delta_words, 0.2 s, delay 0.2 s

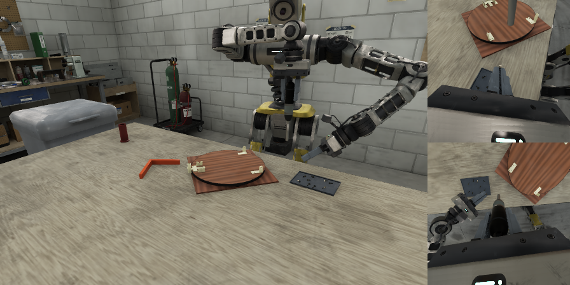R 255 189 872, 1 100 0, -87 1 49, 31. L 317 404 832, -78 61 17, 38 24 90, 2. Base. Camera 481, -1 37 93, 100 4 0

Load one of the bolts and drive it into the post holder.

R up 1 close 10 L left 21 up 17 away 27 tipaway 17 ccw 7 tipleft 20 close 1 B500500500
